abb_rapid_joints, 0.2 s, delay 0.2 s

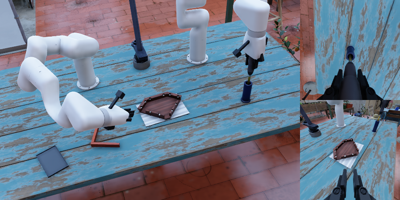R joints -50 66 72 88 -5 85 -105, 551 -187 170, -47 71 -52, 83 55 0, 14. L joints 9 -8 -20 124 -3 63 91, 485 420 234, 1 1 -100, -99 -17 -1, 33. Camera 1536 -289 1113, -73 15 -67, 27 96 -7
T_ROB_R: MoveAbsJ [-50.1,65.8,72.3,88.1,-5.3,84.6,-104.6], vmax, fine, tool0;
T_ROB_R: g_MoveTo 14.0;
T_ROB_L: MoveAbsJ [8.7,-7.6,-19.6,123.8,-3.4,62.8,90.8], vmax, fine, tool0;
T_ROB_L: g_MoveTo 33.2;

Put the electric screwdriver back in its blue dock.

T_ROB_L: MoveAbsJ [8.3,-4.7,-19.8,128.7,-2.6,55.0,90.0], vmax, fine, tool0;
T_ROB_L: g_MoveTo 0.0;
